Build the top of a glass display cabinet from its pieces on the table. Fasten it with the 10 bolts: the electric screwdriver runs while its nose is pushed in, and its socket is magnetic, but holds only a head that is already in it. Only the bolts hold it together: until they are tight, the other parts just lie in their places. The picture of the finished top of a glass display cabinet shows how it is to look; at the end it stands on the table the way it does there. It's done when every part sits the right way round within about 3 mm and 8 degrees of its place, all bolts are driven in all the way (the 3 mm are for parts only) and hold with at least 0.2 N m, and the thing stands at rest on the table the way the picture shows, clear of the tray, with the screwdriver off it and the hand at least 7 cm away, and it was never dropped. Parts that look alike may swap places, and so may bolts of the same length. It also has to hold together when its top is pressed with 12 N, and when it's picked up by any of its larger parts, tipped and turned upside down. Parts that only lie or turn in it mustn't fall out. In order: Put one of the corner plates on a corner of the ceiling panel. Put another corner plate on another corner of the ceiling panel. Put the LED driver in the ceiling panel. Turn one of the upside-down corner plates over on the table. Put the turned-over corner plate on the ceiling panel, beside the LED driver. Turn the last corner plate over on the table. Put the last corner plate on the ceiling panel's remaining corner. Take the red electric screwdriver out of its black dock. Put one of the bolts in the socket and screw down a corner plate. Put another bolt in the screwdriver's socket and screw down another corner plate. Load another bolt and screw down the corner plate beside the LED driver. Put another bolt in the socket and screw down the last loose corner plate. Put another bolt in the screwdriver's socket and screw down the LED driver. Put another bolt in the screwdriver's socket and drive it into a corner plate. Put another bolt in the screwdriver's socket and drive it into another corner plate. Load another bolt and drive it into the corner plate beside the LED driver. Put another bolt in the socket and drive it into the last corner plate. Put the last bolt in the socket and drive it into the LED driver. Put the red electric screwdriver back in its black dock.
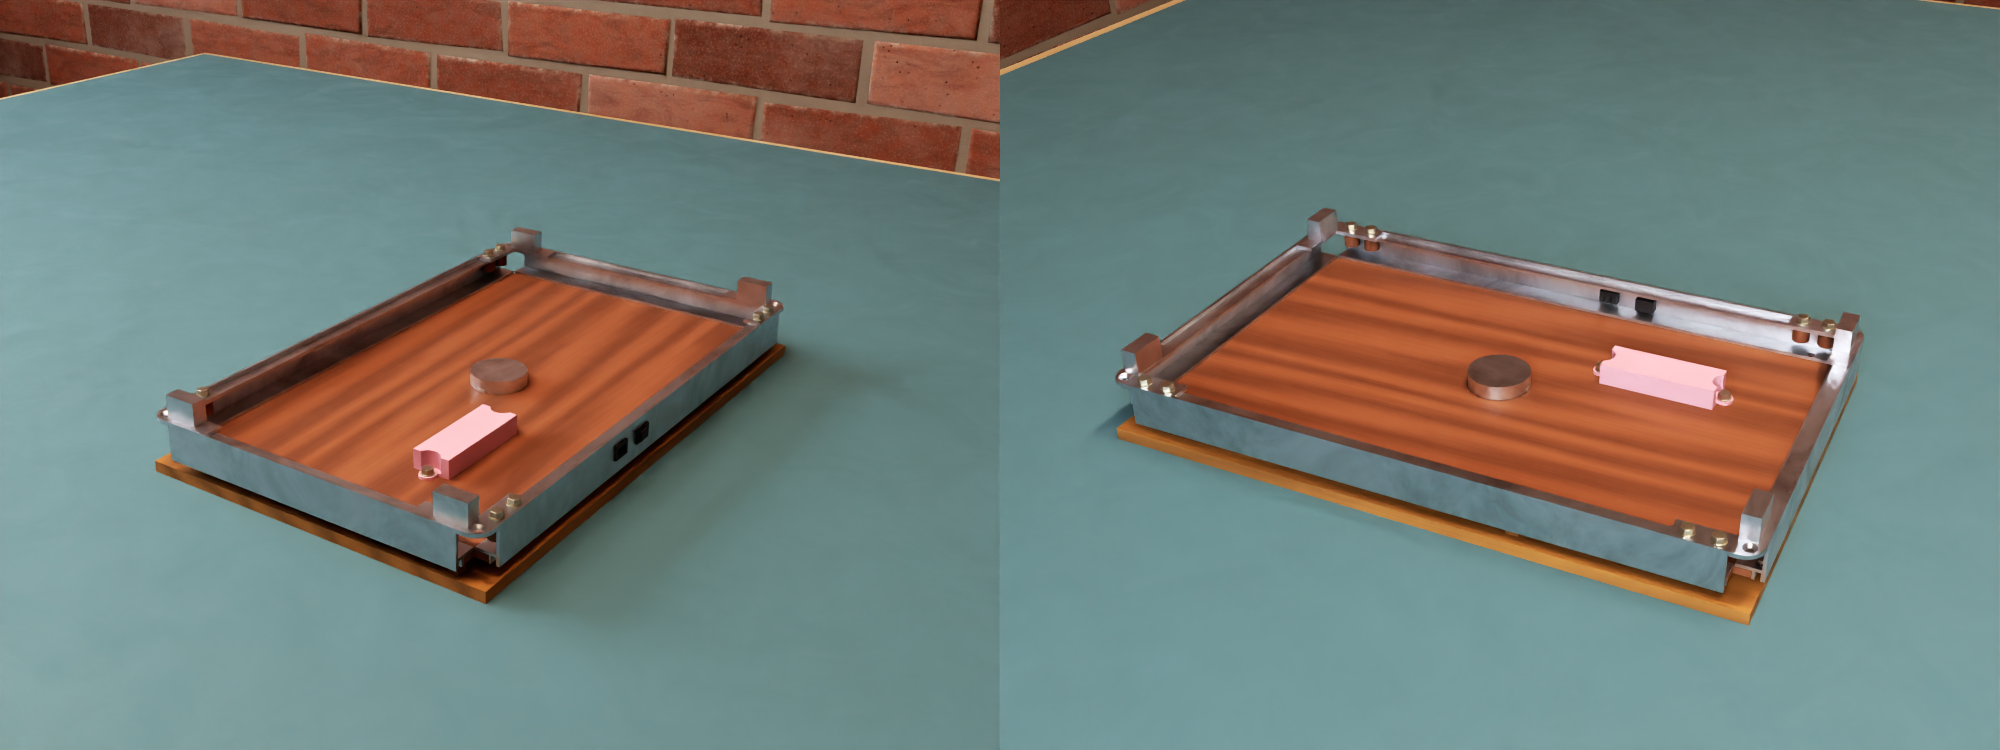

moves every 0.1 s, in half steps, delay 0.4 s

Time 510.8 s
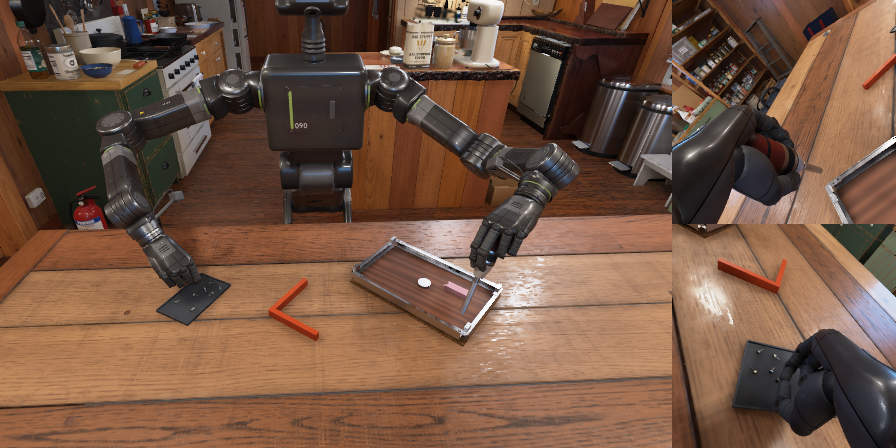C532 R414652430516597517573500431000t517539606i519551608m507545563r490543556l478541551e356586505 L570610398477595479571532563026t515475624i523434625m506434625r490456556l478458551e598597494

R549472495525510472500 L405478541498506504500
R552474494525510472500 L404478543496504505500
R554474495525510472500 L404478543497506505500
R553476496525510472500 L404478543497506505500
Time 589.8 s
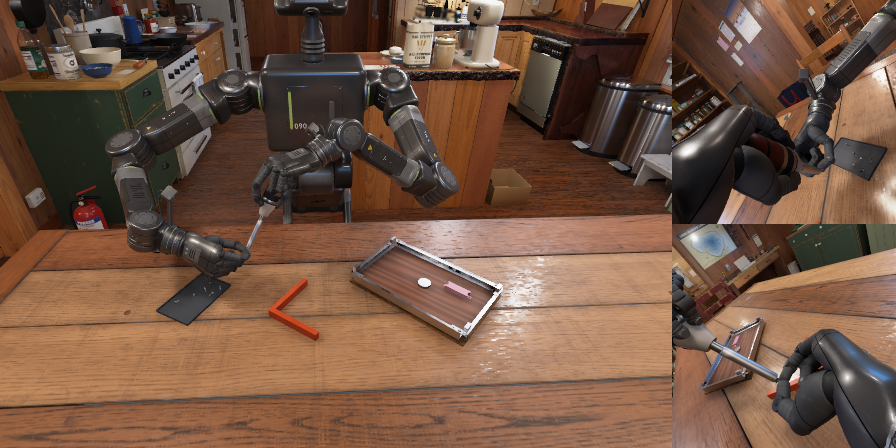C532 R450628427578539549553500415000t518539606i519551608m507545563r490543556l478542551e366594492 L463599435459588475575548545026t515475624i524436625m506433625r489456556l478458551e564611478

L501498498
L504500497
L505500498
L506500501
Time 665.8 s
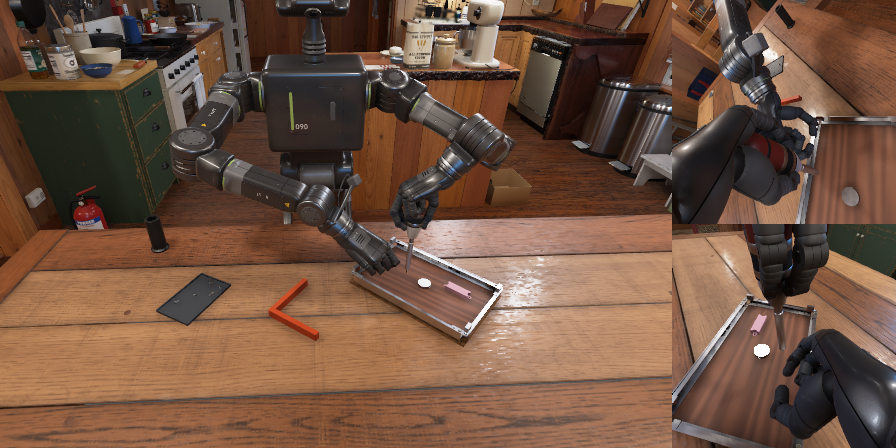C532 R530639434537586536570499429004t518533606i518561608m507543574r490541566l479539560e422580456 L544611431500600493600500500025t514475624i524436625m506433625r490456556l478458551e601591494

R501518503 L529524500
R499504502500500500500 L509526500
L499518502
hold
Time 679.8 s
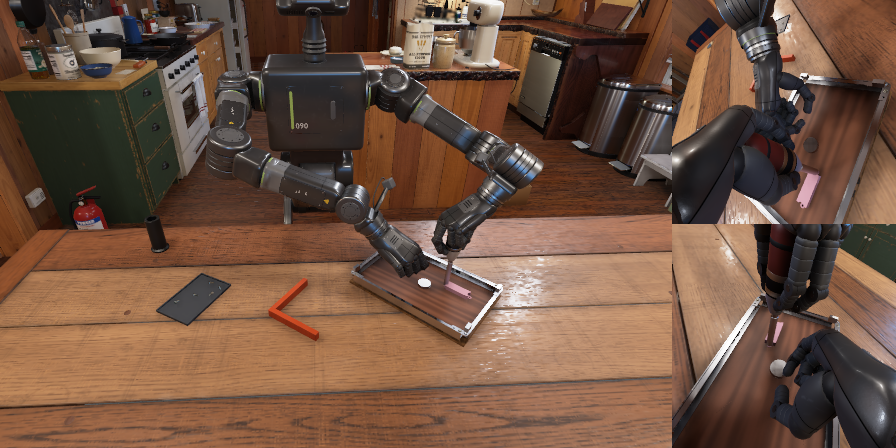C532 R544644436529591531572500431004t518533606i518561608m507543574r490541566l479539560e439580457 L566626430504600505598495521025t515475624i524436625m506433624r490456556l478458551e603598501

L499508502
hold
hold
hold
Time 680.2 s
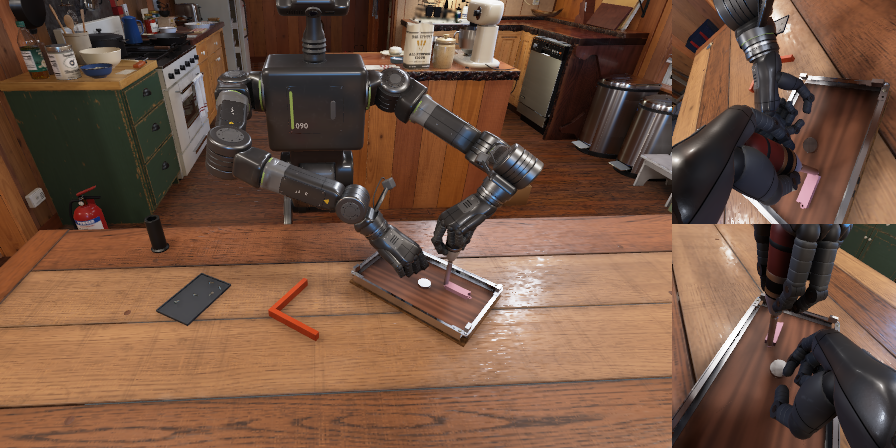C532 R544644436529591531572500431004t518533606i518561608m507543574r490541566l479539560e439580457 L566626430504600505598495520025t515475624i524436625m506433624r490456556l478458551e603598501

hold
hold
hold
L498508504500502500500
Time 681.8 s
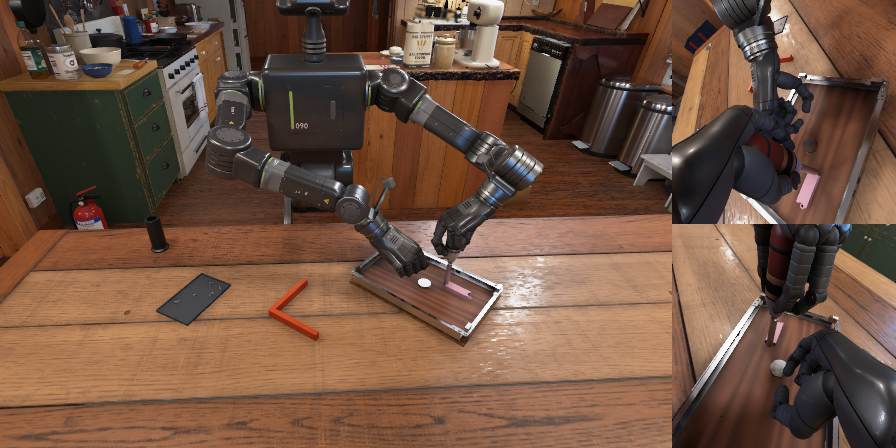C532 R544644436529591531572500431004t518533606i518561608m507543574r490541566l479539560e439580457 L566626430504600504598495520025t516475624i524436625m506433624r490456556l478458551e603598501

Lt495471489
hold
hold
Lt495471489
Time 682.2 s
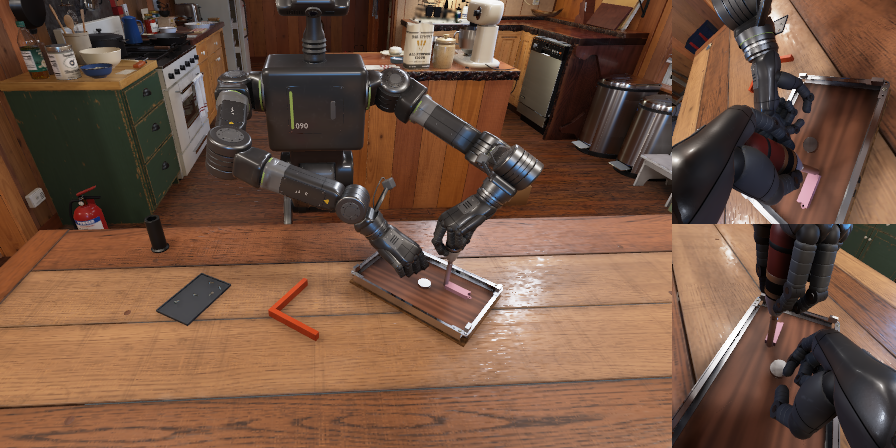C532 R544644436529591531572500431004t518533606i518561608m507543574r490541566l479539560e439580457 L566626430504600504598495520025t518475624i524436625m506434624r490456556l478458551e603598501

L499500502
L499498502t494471489
L498496504
L498496504
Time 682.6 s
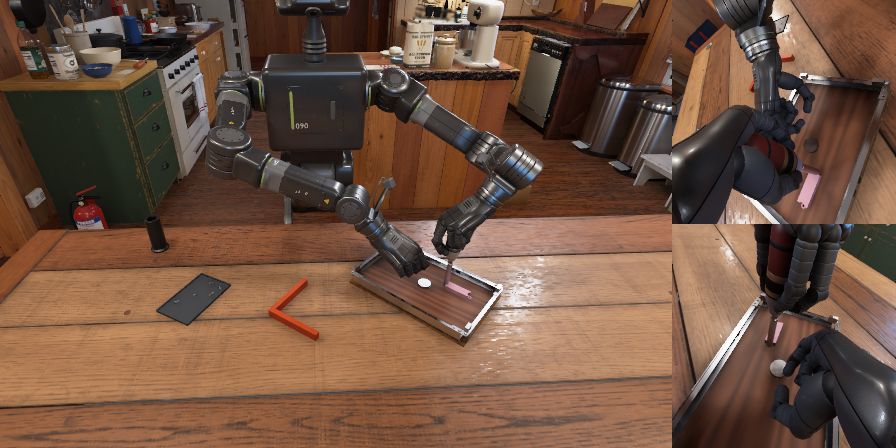C532 R544644436529591531572500431004t518533606i518561608m507543574r490541566l479539560e439580457 L566626430504600504598495520025t518475624i524436625m506434624r490456556l478458551e603598501

L499498502
L499504502
L499512502
hold
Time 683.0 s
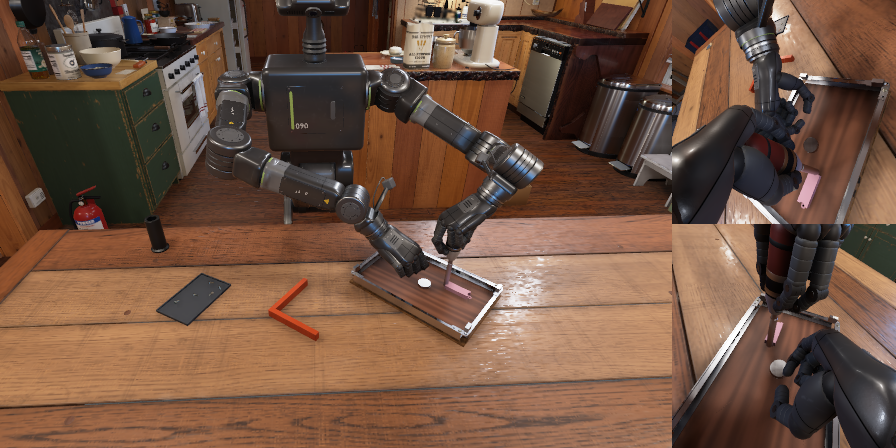C532 R544644435529591531572500431004t518533606i518561608m507543574r490541566l479539560e438580457 L566625430504600504598495520025t516475624i524436625m506434624r490456556l478458551e603598501

hold
Lt493471489
hold
L497498501
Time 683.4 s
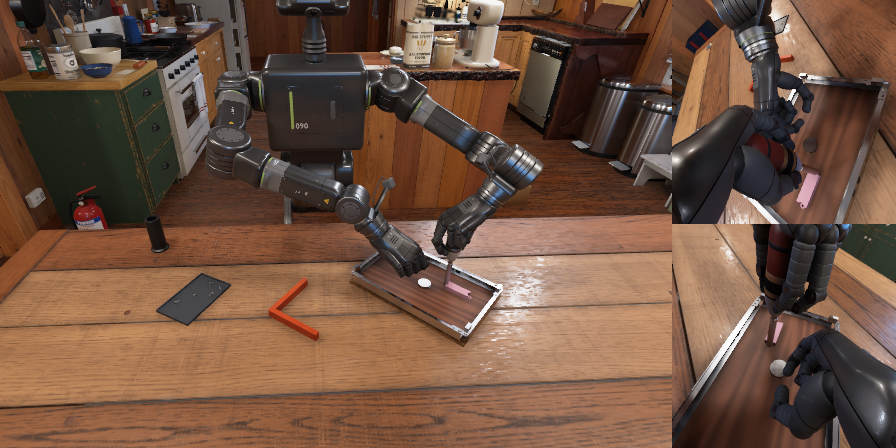C532 R544644436529591531572500431004t518533606i518561608m507543574r490541566l479539560e438580457 L566626430504600504598495520025t518475624i524436625m506434624r490456556l478458551e603598502

L497492501t494471489
hold
hold
L499504502
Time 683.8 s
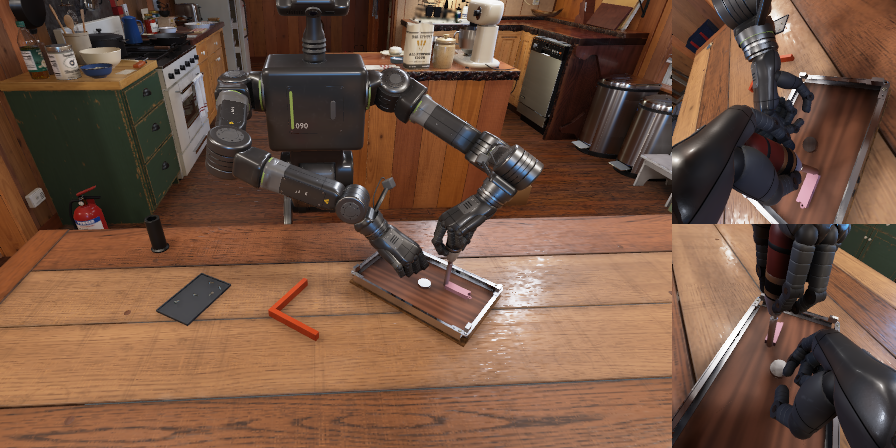C532 R544644436529591531572500431004t518533606i518561608m507543574r490541566l479539560e439580457 L566626430504600504598495520025t516475624i524436625m506433624r489456556l478458551e603598502

L499510502
L499510502
hold
Lt492471489
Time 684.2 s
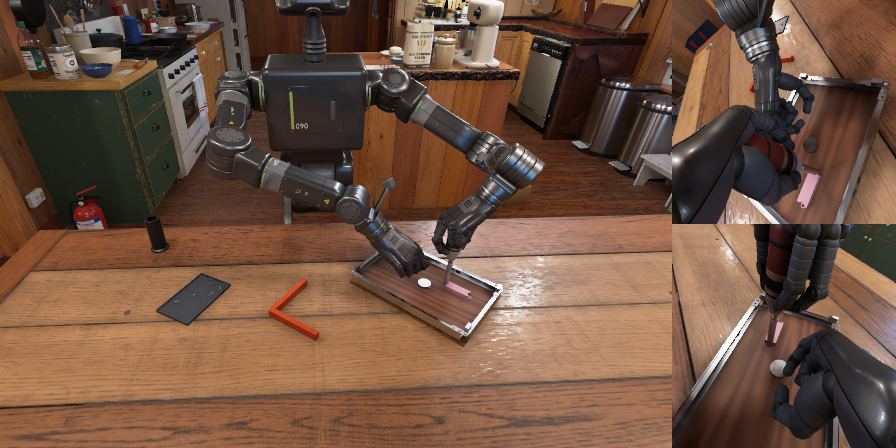C532 R544644436529591531572500431004t518533606i518561608m507543574r490541566l479539560e439580457 L566625430504600505598495520025t516475624i524436625m506433624r489456556l478458551e603598501

L499504502
L500498500
L500492500
L498492499t494472489
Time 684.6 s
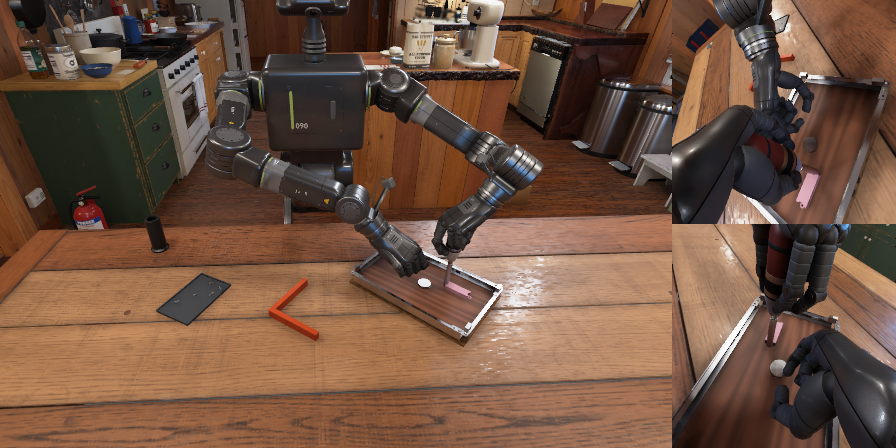C532 R544644436529591531572500431004t518533606i518561608m507543574r490541566l479539560e439580457 L566626430504600504598495520025t516475624i524436625m506433624r489456556l478458551e603598502

hold
L498504499
L499510502
L499512502
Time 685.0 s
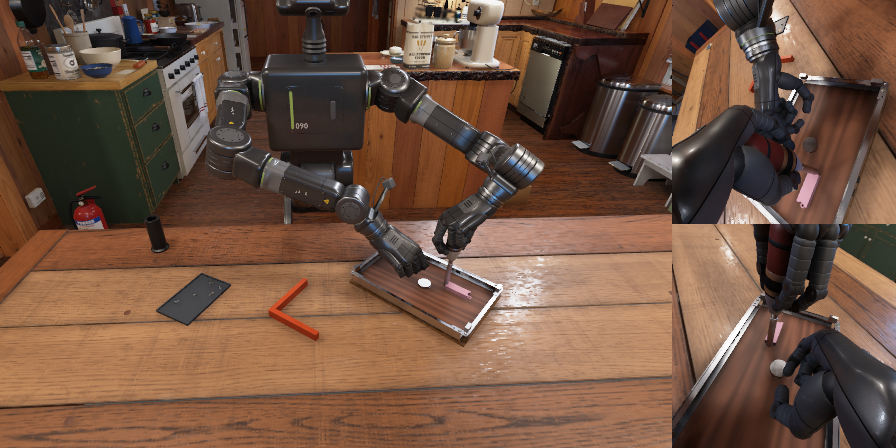C532 R544644435529591531572500431004t518533606i518561608m507543574r490541566l479539560e439580457 L566625430504600505598495520025t515475624i524436625m506433624r489456556l478458551e603598501

hold
hold
L500504500t492472489m500513496
L498496499
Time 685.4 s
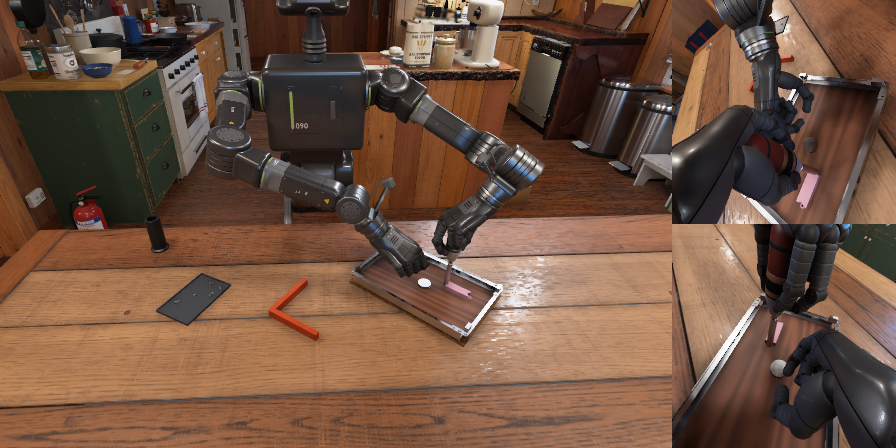C532 R544644436529591531572500431004t518533606i518561608m507543574r490541566l479539560e439580457 L566626430504600505598495520025t516475624i524436625m506433624r489456556l478458551e603598501

L497490501
L497492501
hold
L500504500
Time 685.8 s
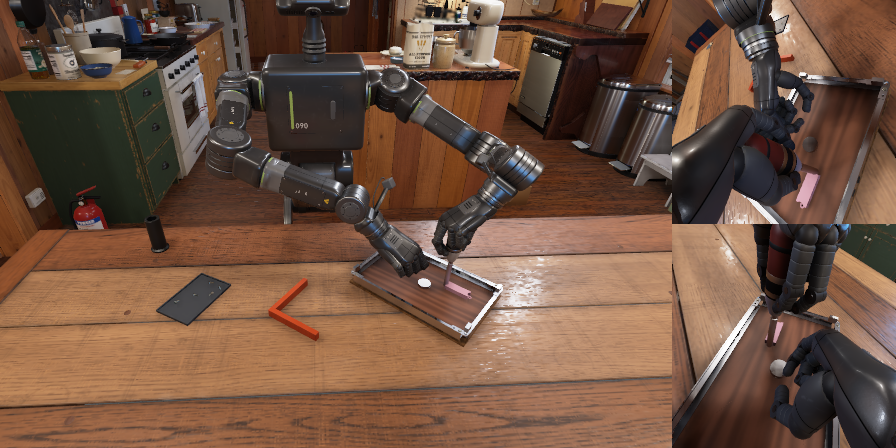C532 R544644436529591531572500431004t518533606i518561608m507543574r490541566l479539560e439580457 L566626430504600505598496520025t515475623i524436625m506433624r489456556l478458551e603598501

L499510502
L499510502
hold
hold
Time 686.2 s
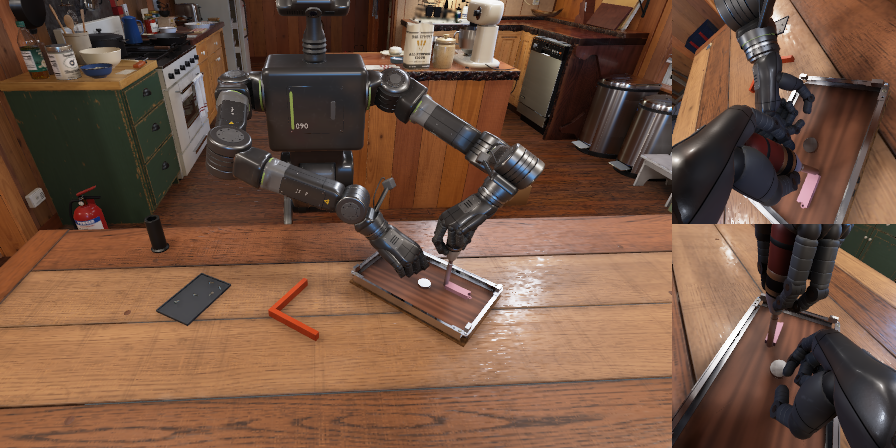C532 R544644435529591531572500431004t518533606i518561608m507543574r490541566l479539560e439580457 L566625430504600505598495520025t515475623i524436625m506433625r489456556l478458551e603598501

hold
L497498501
L497492501
L497492501
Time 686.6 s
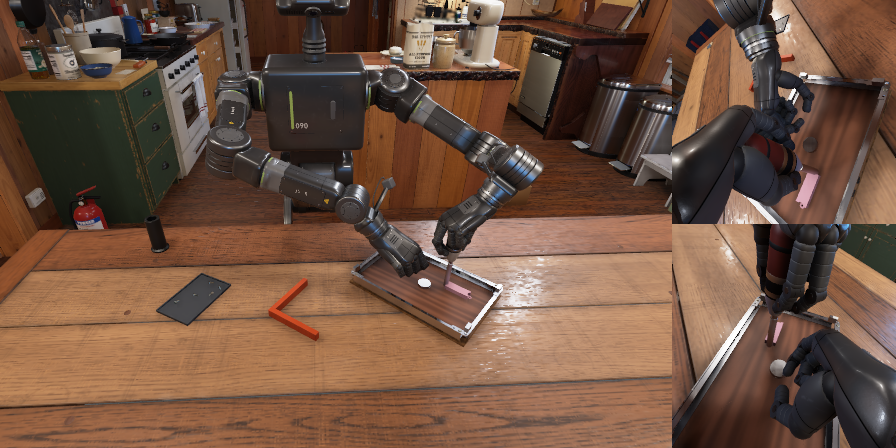C532 R544644436529591531572500431004t518533606i518561608m507543574r490541566l479539560e439580457 L566626430504600505598495520025t515475623i524436625m506433625r489456556l478458551e603598501

hold
L497504501t495471490
L497510501
L499510502
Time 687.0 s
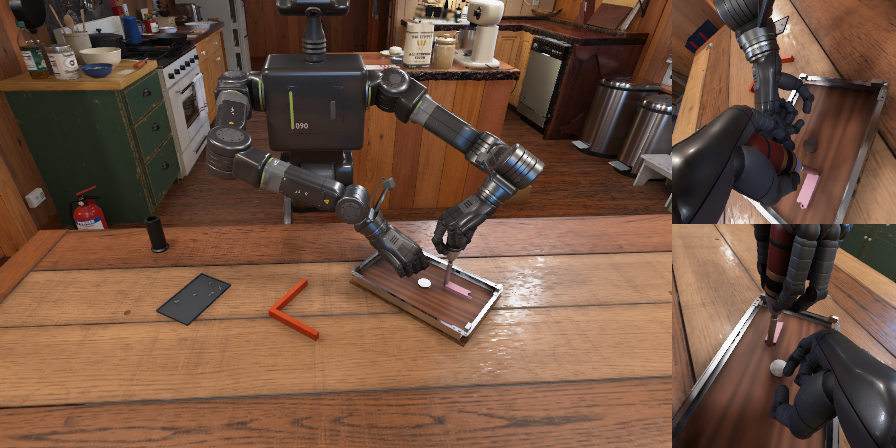C532 R544644435529591531572500431004t518533606i518561608m507543574r490541566l479539560e439580457 L566625430504600505598495520025t514475623i524437625m506433625r489456556l478458551e603598501

hold
L499506502
Lt492472489i498509497
hold
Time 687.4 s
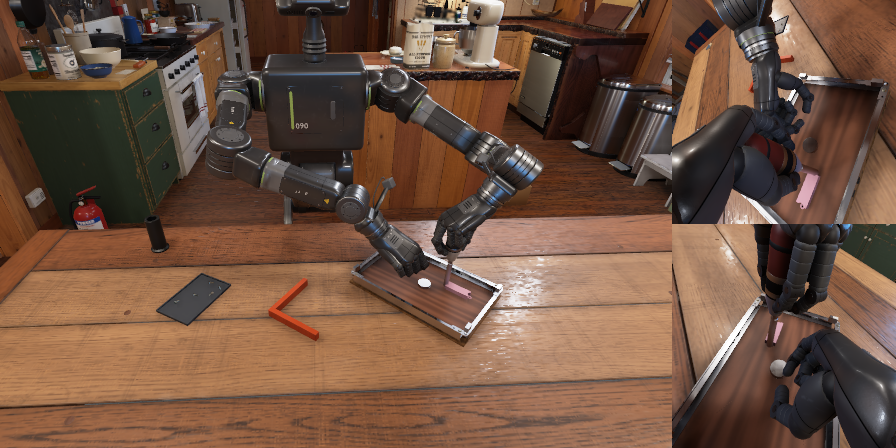C532 R544644436529591531572500431004t518533606i518561608m507543574r490541566l479539560e439580457 L566626430504600505598495520025t515475624i524437625m506433625r489456556l478458551e603598501

Li498508497
hold
Lt495471489
hold
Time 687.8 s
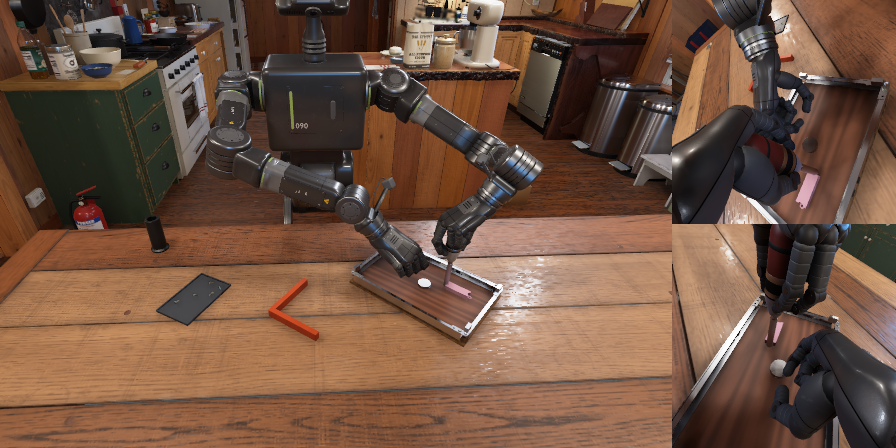C532 R544644436529591531572500431004t518533606i518561608m507543574r490541566l479539560e439580457 L566626430504600504598495520025t514475624i524437625m506433625r489456556l478458551e603599501

L497504501498500499500
L496500503495500497500
L494496508489500495500
L493498514486500493500m500513495
L490502520482500491500
L489502523480500490500
L488502525478500490500
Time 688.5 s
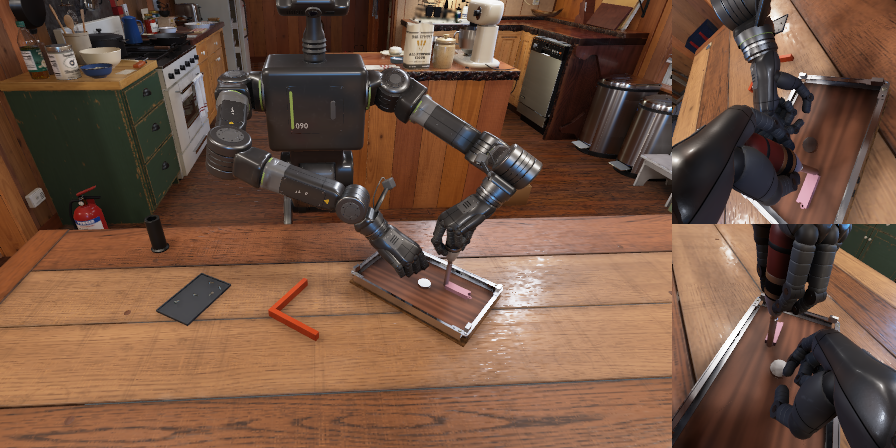C532 R544644436529591531572500431004t518533606i518561608m507543574r490541566l479539560e439580457 L565626431505600503598495520025t514475624i524436625m506433625r489456556l478458551e603599502

L489504523478500490500
L489504523480500490500
L488504521480500490500
L488504521480500490500
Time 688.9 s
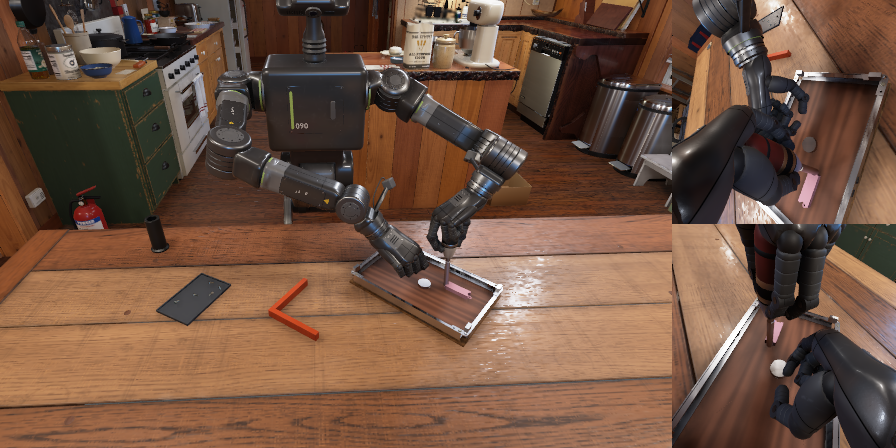C532 R544644436529591531572500431004t518533606i518561608m507543574r490541566l479539560e439580457 L564626434510599492597491521025t514475624i524436625m507433625r489456556l478458551e607599507

L489502519482500491500
L490496515486500493500t496472490
L493488510
L496476505
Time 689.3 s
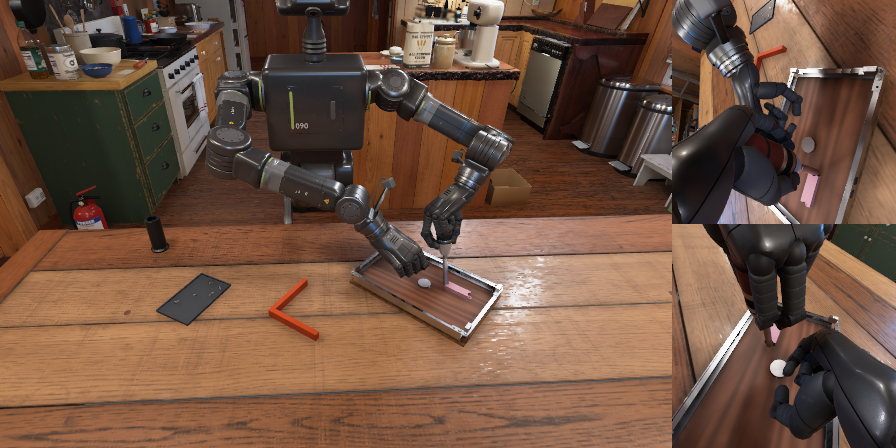C532 R544644436529591531572500431004t518533606i518561608m507543574r490541566l479539560e439580457 L562627438517596480597488522025t514475624i524436625m507433625r489456556l478458551e610598515

L498464504
L498454504
L499446502t497471490
L499446502
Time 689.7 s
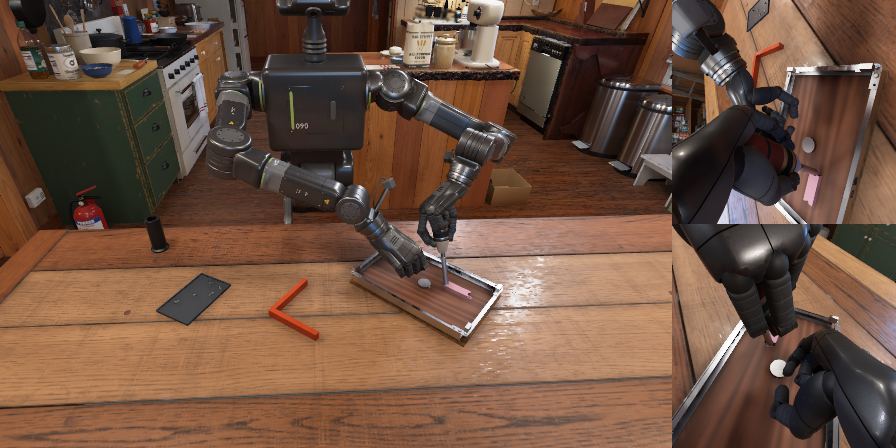C532 R544644435529591531572500431004t518533606i518561608m507543574r490541566l479539560e438580457 L561626440521594472596486524025t514475624i524436625m507433625r489456556l478458551e612597519

L499464502
Lm499514495
L497494501
hold
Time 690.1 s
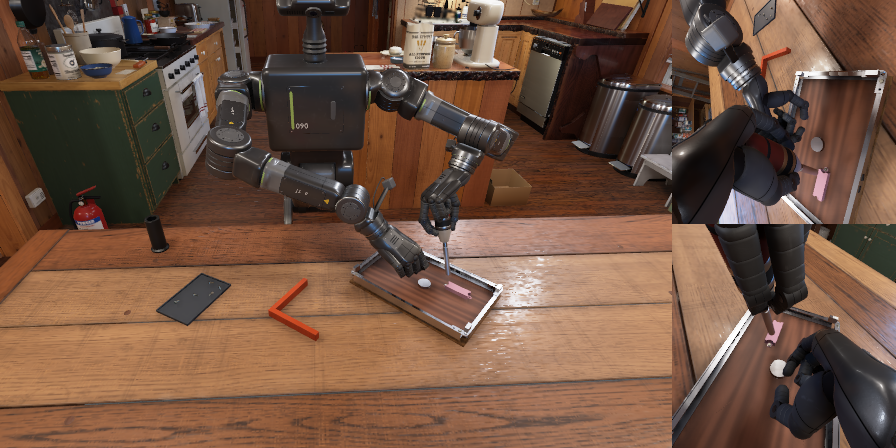C532 R544644435529591531572500431004t518533606i518561608m507543574r490541566l479539560e438580457 L561618440520594472596486523025t514475624i524436625m507433625r489456556l478458551e613595517

hold
Lt498471490
hold
hold
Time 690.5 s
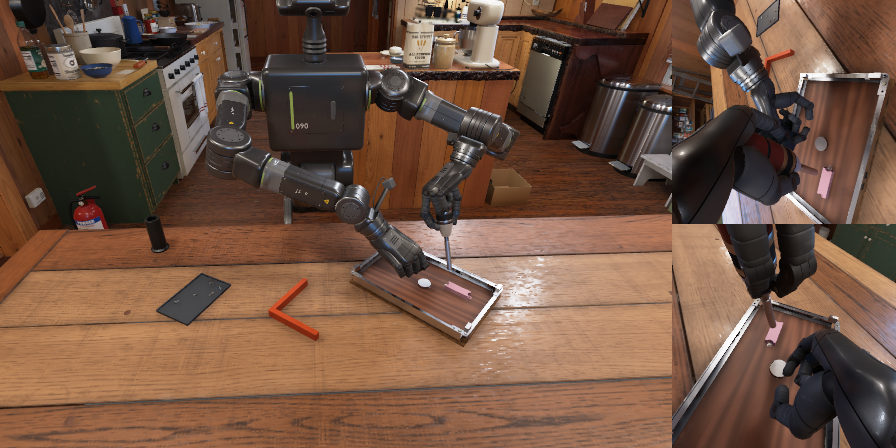C532 R544644435529591531572500431004t518533606i518561608m507543574r490541566l479539560e438580457 L561615440520594472596486523025t514475624i524436625m506433625r489456556l478458551e613594516

hold
hold
hold
hold
Lm500514494
hold
hold
hold
hold
hold
Lt499471490
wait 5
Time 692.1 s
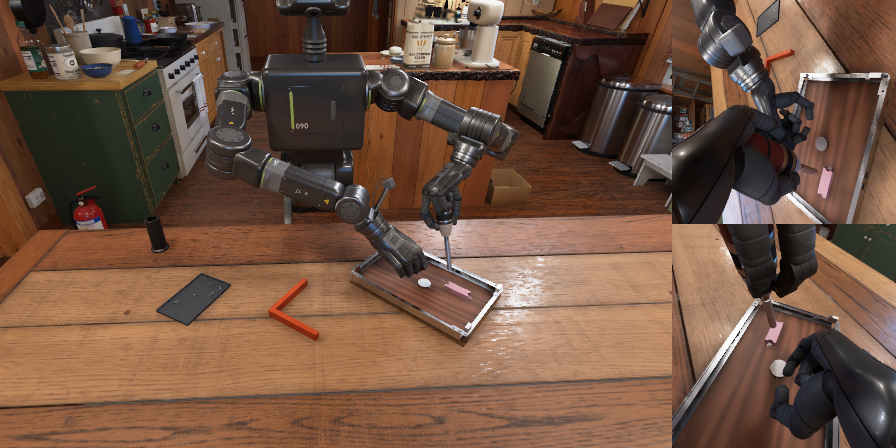C532 R544644435529591531572500431004t518533606i518561608m507543574r490541566l479539560e438580457 L561615440520594472596486523025t514475624i524436625m507433625r489456556l478458551e613594516

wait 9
Lt500471489
hold
hold
hold
hold
hold
hold
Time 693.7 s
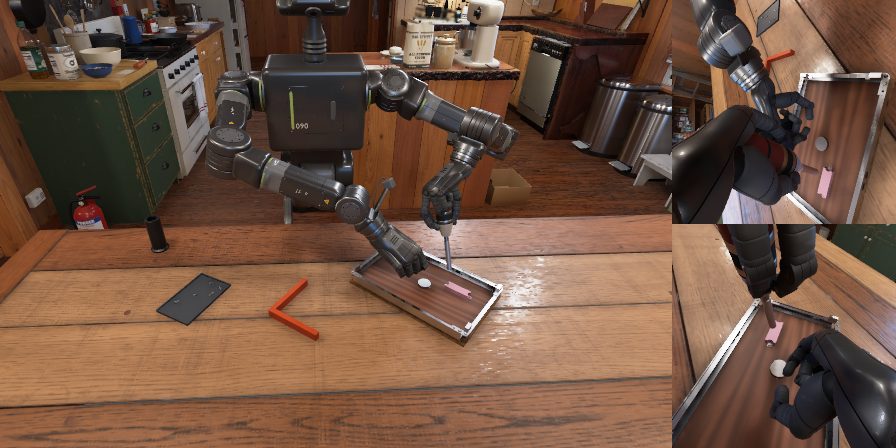C532 R544644435529591531572500431004t518533606i518561608m507543574r490541566l479539560e438580457 L561615440520594472596486523025t515475624i524436625m507433625r489456556l478458551e613594516

hold
hold
hold
hold
hold
Lm499515494
hold
hold
Li499508498
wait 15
L497496483505500503500
L497494456513500506500
L495494422523498511500
L497494401529496514500
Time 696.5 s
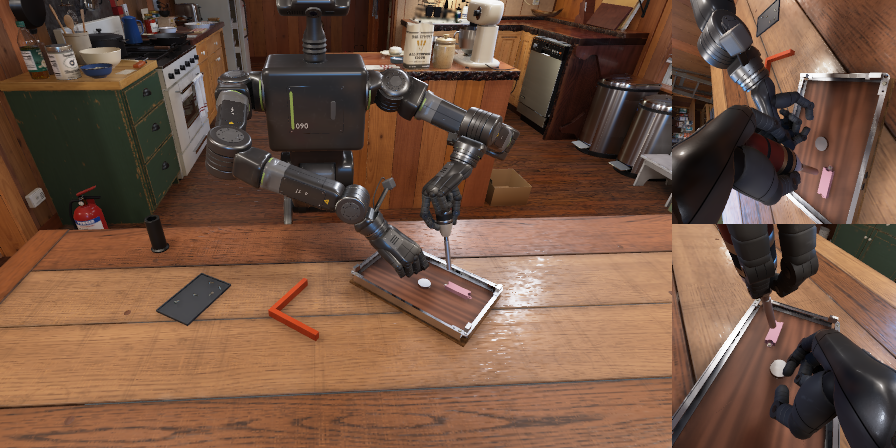C532 R544644435529591531572500431004t518533606i518561608m507543574r490541566l479539560e438580457 L561615440520594472596486523025t515475624i524436625m506433625r489456556l478458551e613594516

L496494392532496516500
L498494397531498515500
L497504419525498512500
L497520445518498509500
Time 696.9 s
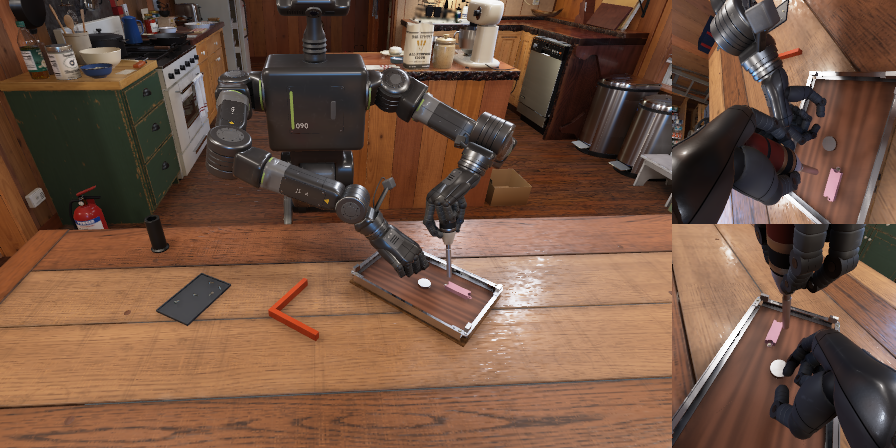C532 R544644435529591531572500431004t518533606i518561608m507543574r490541566l479539560e438580457 L561615429515597483597489523025t515475624i524436625m506433625r489456556l478458551e607596507

L500534473
L500540491
L498530499
L497512501
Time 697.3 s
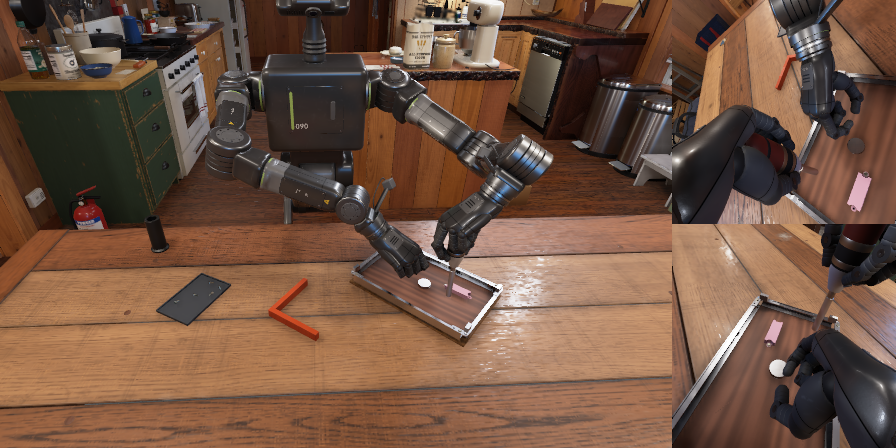C532 R544644435529591531572500431004t518533606i518561608m507543574r490541566l479539560e438580457 L560616411505600504597494523025t515475624i524436625m506433625r489456556l478458551e592592485

L497498501500500500500
hold
hold
hold
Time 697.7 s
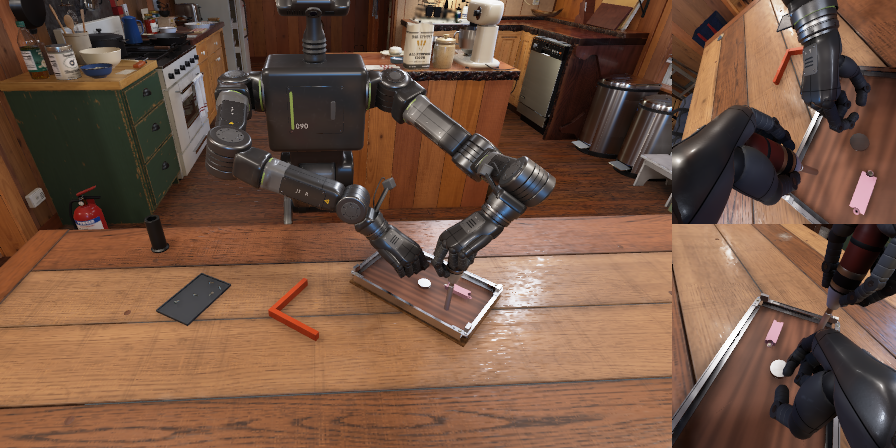C532 R544644436529591531572500431004t518533606i518561608m507543574r490541566l479539560e439580457 L561624409504600506597495523025t515475624i524436625m506433625r489456556l478458551e588593482

L498496504
L498500504
L498504504
L499506502
L499504502
L499504502
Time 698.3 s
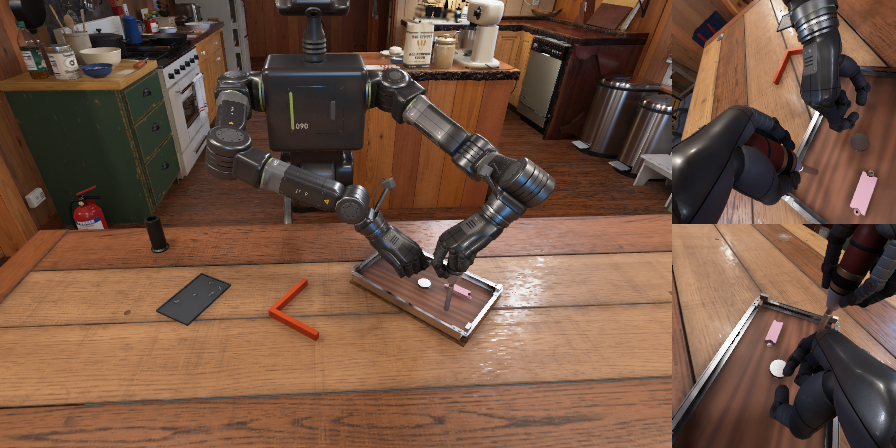C532 R544644435529591531572500431004t518533606i518561608m507543574r490541566l479539560e438580457 L561624409504600506597495523025t515475624i524436625m506433625r489456556l478458551e588593482

L499504502
L498494504
hold
hold
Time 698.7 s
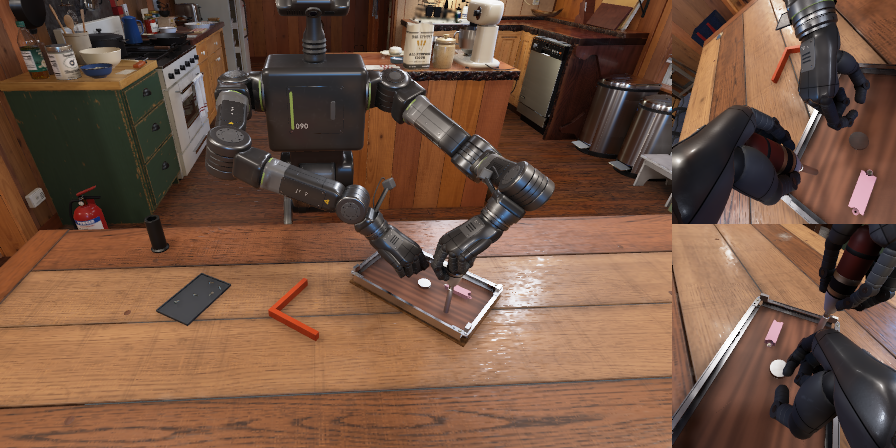C532 R544644435529591531572500431004t518533606i518561608m507543574r490541566l479539560e438580457 L561626409504600506597495523025t515475624i524436625m506433625r489456556l478458551e588594482

L497496501
hold
hold
hold
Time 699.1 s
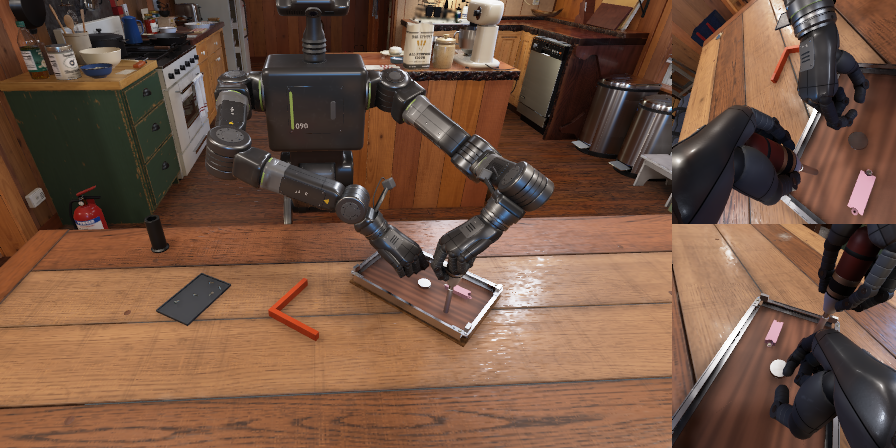C532 R544644435529591531572500431004t518533606i518561608m507543574r490541566l479539560e439580457 L561626409504600506597495523025t515475624i524436625m506433625r489456556l478458551e588594482

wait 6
Li498508497
hold
hold
hold
Li498508498
hold
L499496502t499479493i499506498m500510496
Lt500494499i500502499m500503499
Lt500501500i501500500m500499500
Lt500501500i500499500m500499500
Lt499501500i500498500m500498500
Lt499501500i500497500m500498500
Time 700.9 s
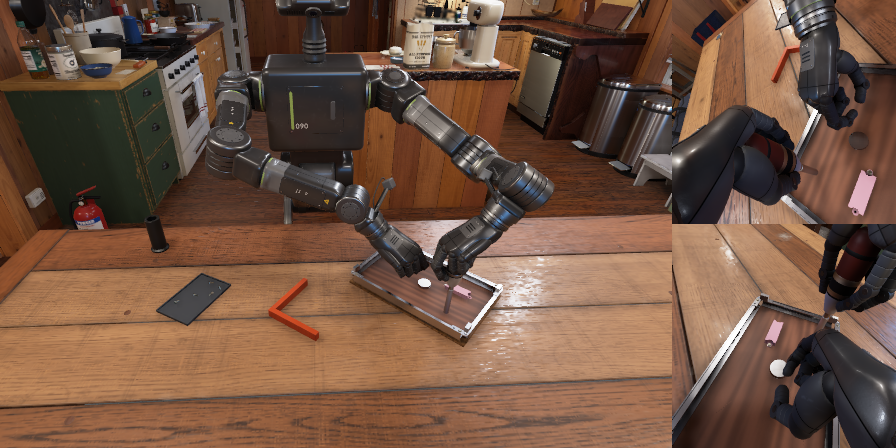C532 R544644435529591531572500431004t518533606i518561608m507543574r490541566l479539560e438580457 L561626409504600506597495523025t515475624i523436625m506433625r489456556l478458551e588594482

Lt499501500i500497500m500498500
L498498504t499501499m500499500
hold
L498492499494500504500
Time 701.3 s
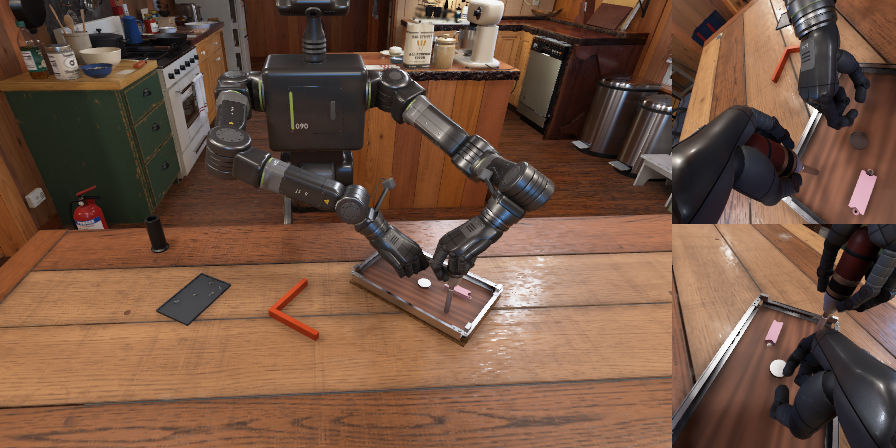C532 R544644435529591531572500431004t518533606i518561608m507543574r490541566l479539560e438580457 L561626409504600506597495523031t516478624i524434625m506430625r490456556l478458551e588594482

L497488496489500508500t499501500i499499500r500501502l500501502
L498488499490500506500t500498500i499500500m500501500r500503510l501503509
L497494501t501489499i499505499m500505499r500503508l501502507
Lt502478496i499510498m500510497r500501503l501500502
Lt502474493i499513497m500511496r500500497l501500497
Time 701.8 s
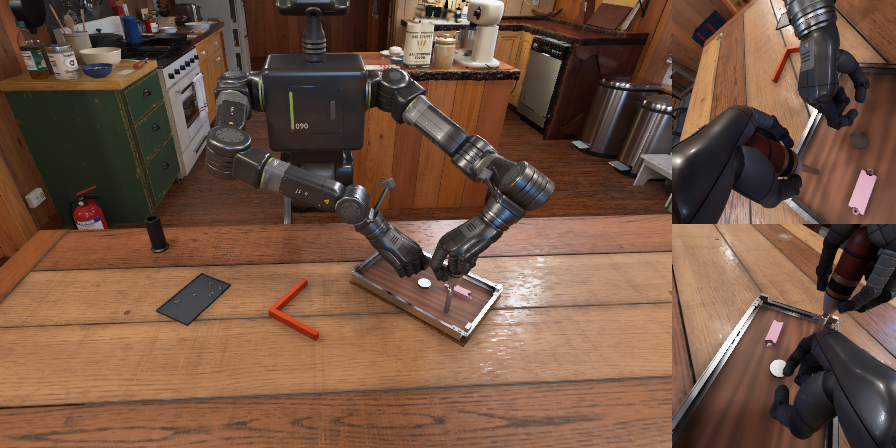C532 R544644435529591531572500431004t518533606i518561608m507543574r490541566l479539560e439580457 L561626408503600505597496523034t515479623i524432625m506429625r490456556l478458551e588594483

Lt502478494l501500498
Lt501481495m500510497r500500497l500500498
Lt501485497i499509498m500507498r500499497l500500498
Lt501488498i499507499m500505499
